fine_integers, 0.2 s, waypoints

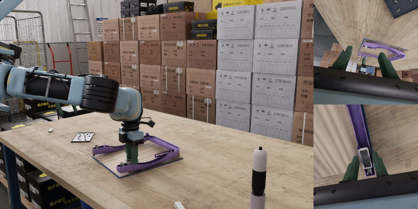R 489 -346 57, 0 0 -100, -16 -99 0, 32. L 481 128 170, -6 -67 -74, 100 -9 0, 61. Base. Camera -189 -1209 514, 67 71 -22, 72 -69 -2
48940,-34606,5703,31308,-2497,23,3192,48092,12799,17018,18766,17214,-7275,6133,0,0,0

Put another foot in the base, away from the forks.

49072,-34653,7403,31315,-2487,47,3192,48099,12798,17006,18765,17209,-7263,6133,0,-1,0
